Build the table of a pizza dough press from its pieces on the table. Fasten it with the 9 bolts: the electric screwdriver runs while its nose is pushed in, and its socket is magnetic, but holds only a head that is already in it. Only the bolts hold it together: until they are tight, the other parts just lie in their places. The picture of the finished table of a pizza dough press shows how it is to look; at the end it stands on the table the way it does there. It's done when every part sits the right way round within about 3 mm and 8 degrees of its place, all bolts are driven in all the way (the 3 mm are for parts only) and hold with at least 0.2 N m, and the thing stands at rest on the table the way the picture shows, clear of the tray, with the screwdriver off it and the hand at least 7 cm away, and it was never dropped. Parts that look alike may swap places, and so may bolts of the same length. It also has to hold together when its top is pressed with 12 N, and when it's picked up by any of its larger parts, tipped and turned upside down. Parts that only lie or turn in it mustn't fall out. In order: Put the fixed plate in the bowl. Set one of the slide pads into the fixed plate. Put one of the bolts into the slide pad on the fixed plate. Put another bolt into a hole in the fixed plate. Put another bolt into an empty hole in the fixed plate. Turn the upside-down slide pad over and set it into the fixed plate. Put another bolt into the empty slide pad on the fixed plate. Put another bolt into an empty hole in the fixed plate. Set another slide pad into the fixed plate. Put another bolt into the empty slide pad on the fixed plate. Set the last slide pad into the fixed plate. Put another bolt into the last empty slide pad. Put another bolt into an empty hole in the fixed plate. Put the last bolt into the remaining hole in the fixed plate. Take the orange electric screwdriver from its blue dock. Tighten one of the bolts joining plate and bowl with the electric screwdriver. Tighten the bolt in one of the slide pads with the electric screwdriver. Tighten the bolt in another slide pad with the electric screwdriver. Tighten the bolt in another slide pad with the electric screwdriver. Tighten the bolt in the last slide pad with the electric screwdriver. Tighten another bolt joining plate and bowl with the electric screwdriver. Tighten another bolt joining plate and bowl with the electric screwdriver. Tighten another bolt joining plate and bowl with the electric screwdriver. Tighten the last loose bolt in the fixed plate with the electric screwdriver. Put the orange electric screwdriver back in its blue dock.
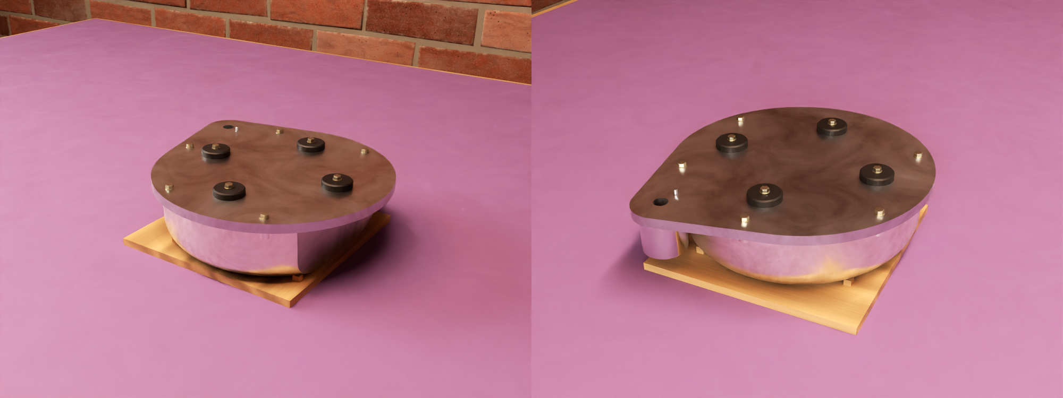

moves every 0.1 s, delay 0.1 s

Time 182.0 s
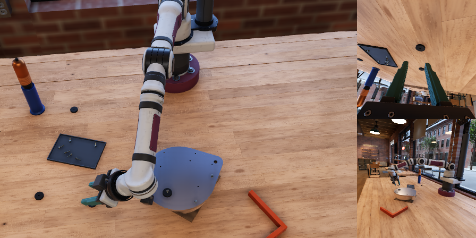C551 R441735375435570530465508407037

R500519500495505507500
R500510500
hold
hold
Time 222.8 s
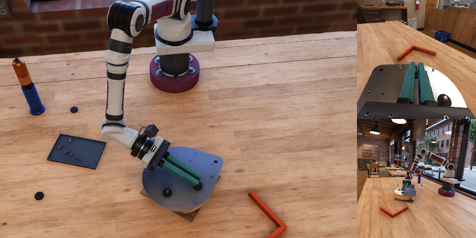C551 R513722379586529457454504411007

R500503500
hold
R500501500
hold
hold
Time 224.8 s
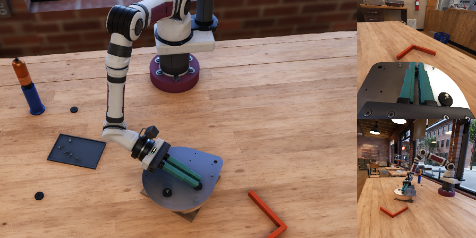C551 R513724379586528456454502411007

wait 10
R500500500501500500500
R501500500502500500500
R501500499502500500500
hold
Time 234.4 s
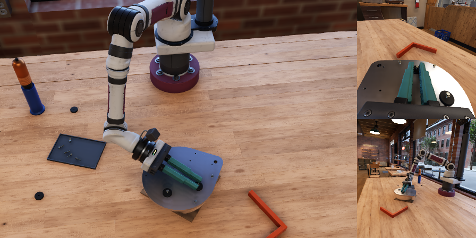C551 R513725378585530457454503411012

R497488501503500500500
R492485501508500499503
R479486503516501499500
R465491507526502499500
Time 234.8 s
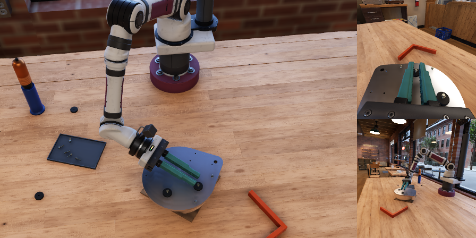C551 R509720379585535460454514413015

R454496510532503500500
R448499511534505502500
R446501513534508504500
R448501514532510506500
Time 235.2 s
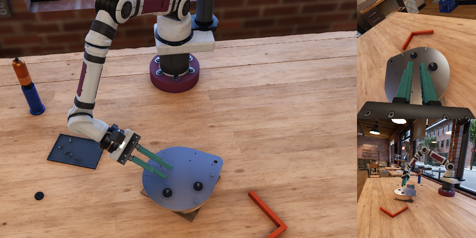C551 R488718384582551475447551432015

R449501515531512507500
R449502516530513509500
R449503519529515511500
R448505521528517512500
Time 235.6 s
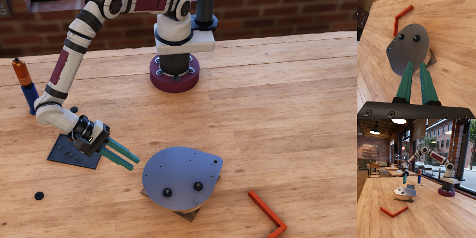C551 R467719391571569486431566470015

R448507521526519513500
R448509520525521515500
R448510521524523516500
R448512523522525517500
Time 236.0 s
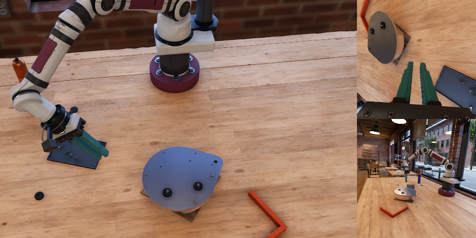C551 R445722399554584495417554516015

R450515523520526519500
R452518523519528520500
R456522522517529521500
R461526520514529521500
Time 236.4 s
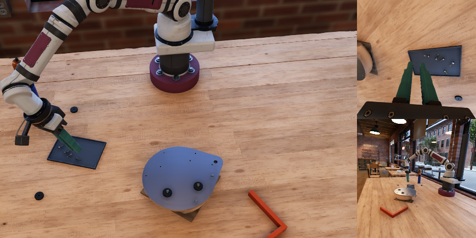C551 R427728408533594503421526555015

R471526516510523517500
R482522510506515512500
R492514505503508507500
R497506502
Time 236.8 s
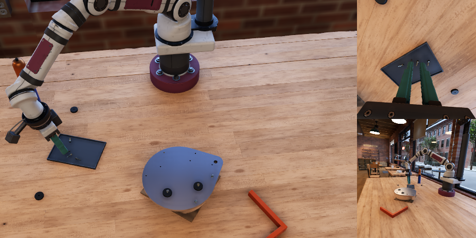C551 R416739414514599508438502579015

hold
hold
hold
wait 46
R500502500500501500495
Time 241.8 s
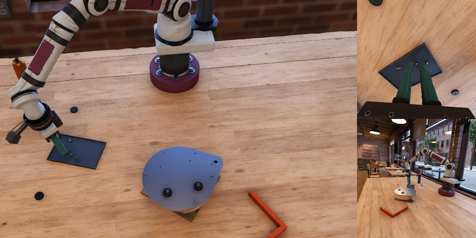C551 R416739414513599508438501579015

R500505499500503500500
R500506499500504500500
R500507500
R500506500
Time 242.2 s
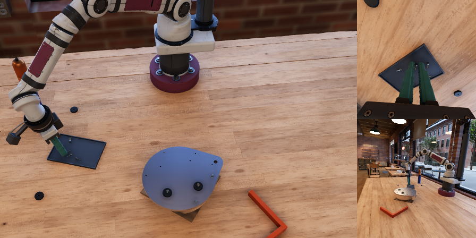C551 R416741414513599508442501581009

R500505500
R500504500
R500504500
hold
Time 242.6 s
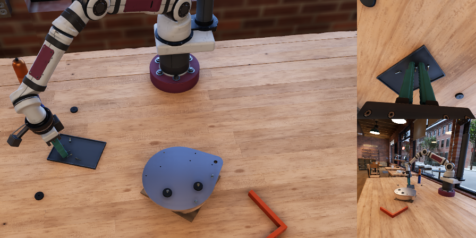C551 R416743414513599508442501581009

hold
R500501500500500500503
R500501500500500500503
R500501500500500501503
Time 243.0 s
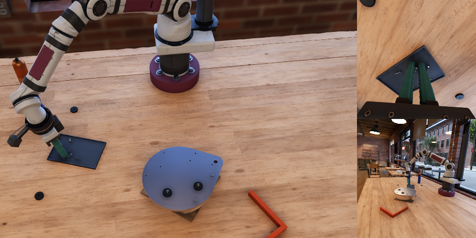C551 R416743414513599508442501581009

R500501500500500501495
hold
hold
hold
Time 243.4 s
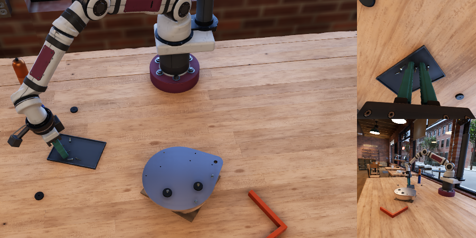C551 R416743414512599508442501581007

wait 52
R501498500
R501493500
R503482499500497498500
R507469498499492495500
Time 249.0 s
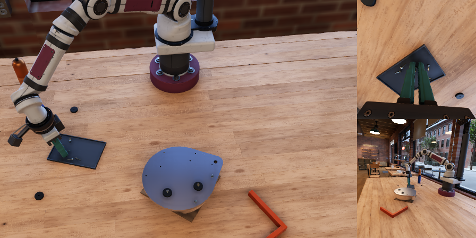C551 R416742414512599508442501581006

R514461496498486491500
R521460495496479487500
R530464493494474484500
R537470491492471482500
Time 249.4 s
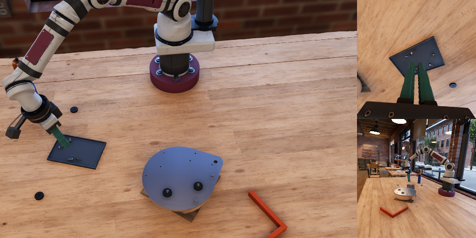C551 R423725412524597508425514564007

R543478490490469481500
R548484490487468479500
R551491491484468478500
R551496492482470479500
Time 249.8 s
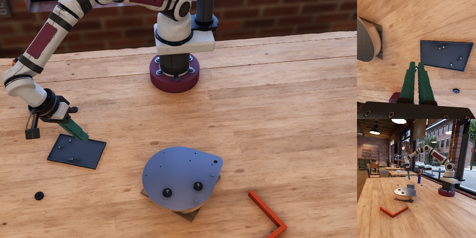C551 R439717408543590508412539528007

R550499493481472480500
R549499494479474480500
R550500495477475480500
R550500496475477481500
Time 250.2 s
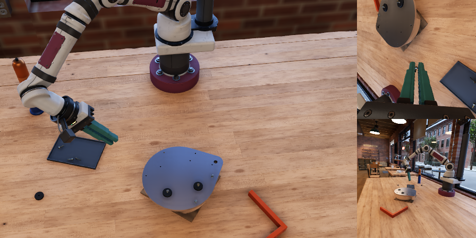C551 R462716405565575507428564473007

R551501497473479481500
R553501498470480481500
R553501499467481482500
R551501501467484483500
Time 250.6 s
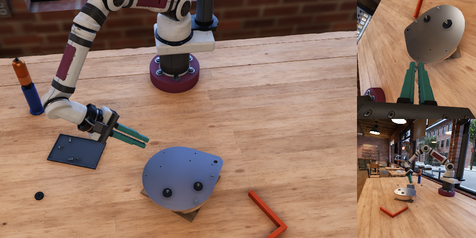C551 R484716404581558502460559429007

R548502502466487485500
R546503502466489486500
R540506502467491488500
R534511502469494490500
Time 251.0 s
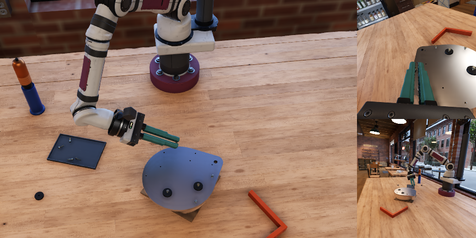C551 R504717405592539495485522404007

R524512502477496493500
R513509502487498496500
R504506501494500498500
hold
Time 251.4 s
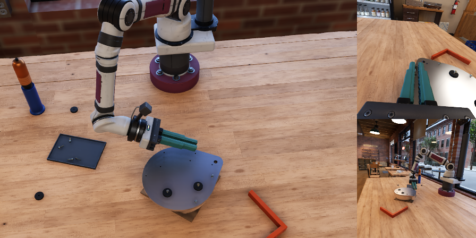C551 R512721405595529489490495401007

R500501500500500500500
hold
hold
hold
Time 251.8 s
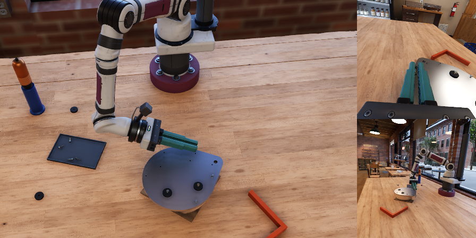C551 R512722405595529489490495401007

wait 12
R500501499
R500502497
R500502498
R500503499
R500503500
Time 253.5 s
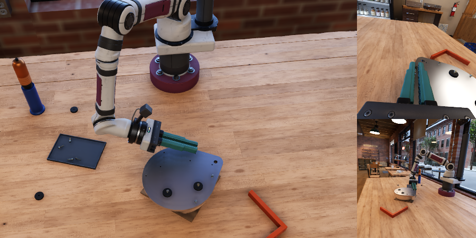C551 R512723405595529489490495401007

R500502500
hold
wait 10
R500501500499500500500
R500502500
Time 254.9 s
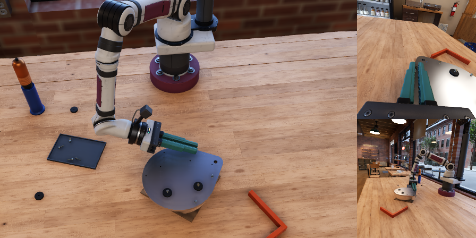C551 R512723405595529489490494401007

hold
R500501500
R500502499
R500502499
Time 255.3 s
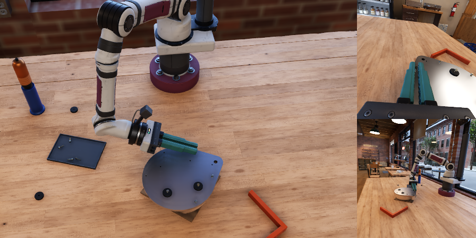C551 R512724405595529489490494401007

R500502500
hold
hold
hold
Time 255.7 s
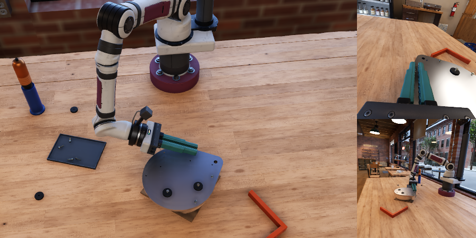C551 R512725405595529489490494401006

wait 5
R500500500500500499500
hold
R500501500500500500500
R500501500501500500500
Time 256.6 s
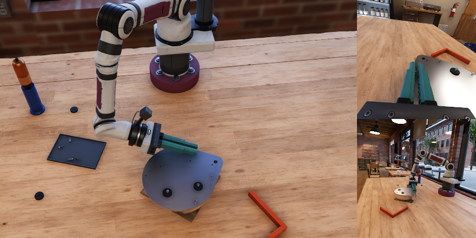C551 R512725405595528489490494401006

R500501500503500500500
R500501500
R500502500
hold
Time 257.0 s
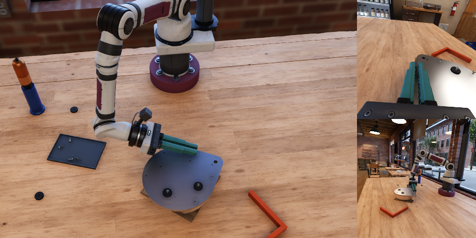C551 R512725405595528489490497401006

R500500500500500500505
hold
hold
hold
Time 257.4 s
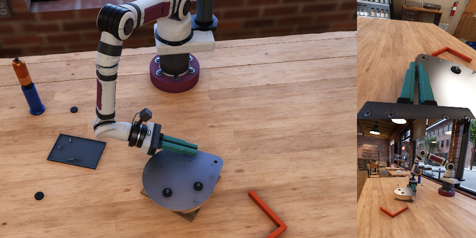C551 R512725405595528489490497401011

hold
hold
hold
hold
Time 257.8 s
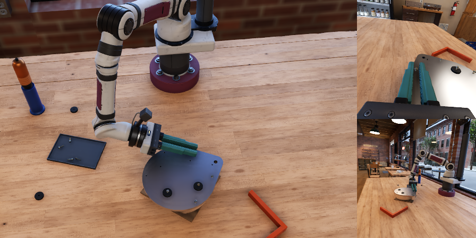C551 R512725405595528489490497401011

hold
hold
hold
hold
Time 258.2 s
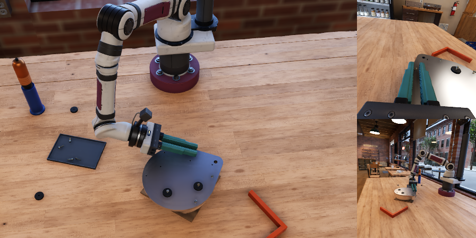C551 R512725405595528489490497401011

hold
hold
hold
hold
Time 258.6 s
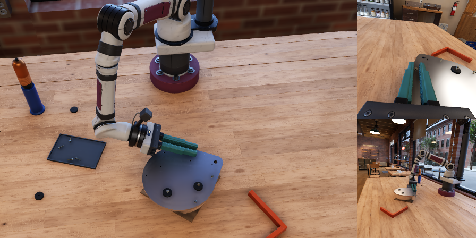C551 R512725405595528489490497401011

hold
hold
hold
hold
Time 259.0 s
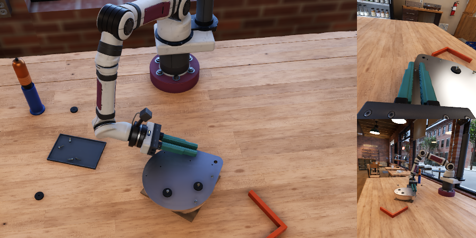C551 R512725405595528489490497401011

hold
hold
hold
hold
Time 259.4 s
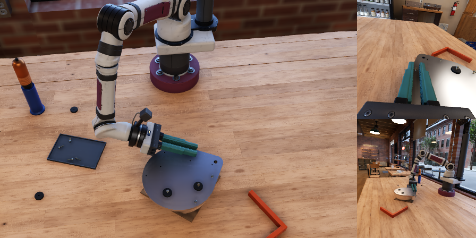C551 R512725405595528489490497401011

hold
hold
hold
hold
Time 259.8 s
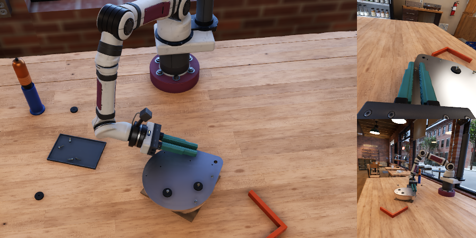C551 R512725405595528489490497401011

hold
hold
hold
hold
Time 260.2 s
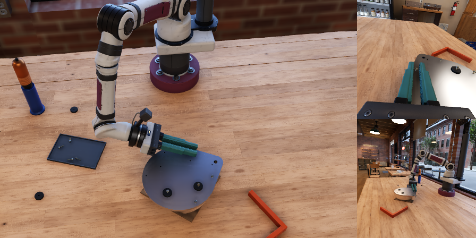C551 R512725405595528489490497401011

hold
hold
hold
hold
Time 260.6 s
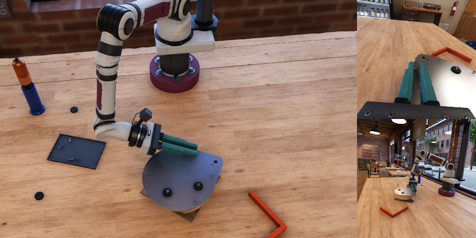C551 R512725405595528489490497401011

hold
hold
hold
hold
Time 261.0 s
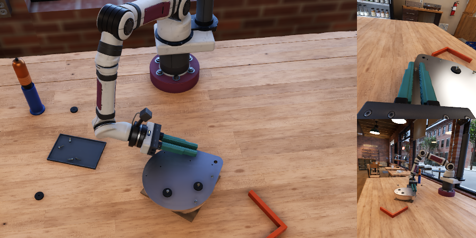C551 R512725405595528489490497401011

hold
hold
hold
hold
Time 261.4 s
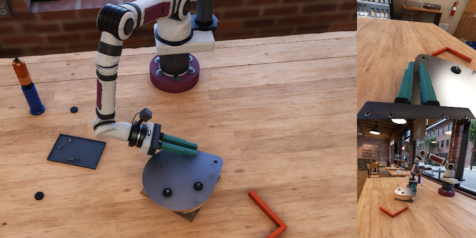C551 R512725405595528489490497401011

hold
hold
hold
hold
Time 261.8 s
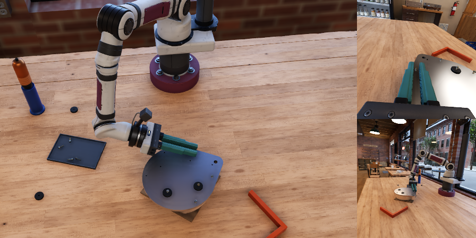C551 R512725405595528489490497401011

hold
hold
hold
hold
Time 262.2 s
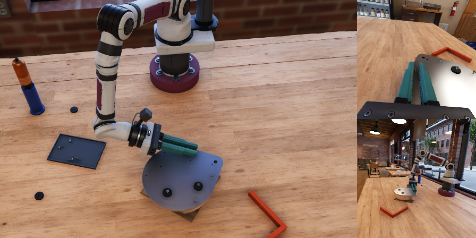C551 R512725405595528489490497401011

hold
hold
hold
hold
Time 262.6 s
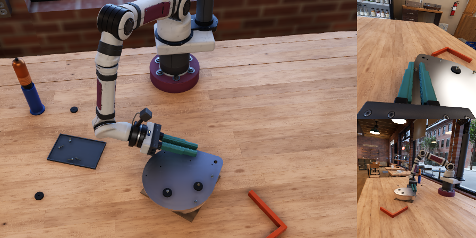C551 R512725405595528489490497401011

R500499500
R500495500
R499491499499500501500
R494487497498498503500
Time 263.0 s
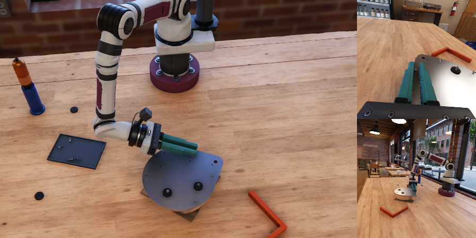C551 R512724405595528489490496401011

R487485495497496506529
R474489491494492511500
R462494486490489515500
R455497485489488518500
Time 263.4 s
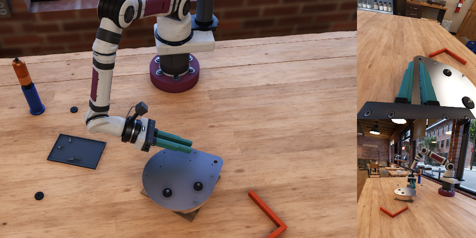C551 R504719402592539495499489401024

R453499485490489518500
R451501484490489519500
R449502483490489519500
R450502484490490518500
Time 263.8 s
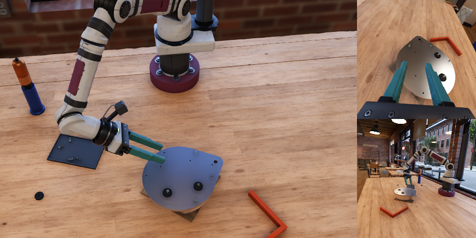C551 R487719396581559501518478404040

R451501485491491518500
R449502486491491519500
R448503487491491519500
R449504488492491518500
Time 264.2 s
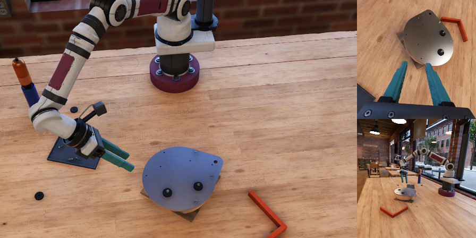C551 R463719389560580502540472413040

R450506488492492518500
R449508488492492519500
R448509489492492520500
R449510490492492520500
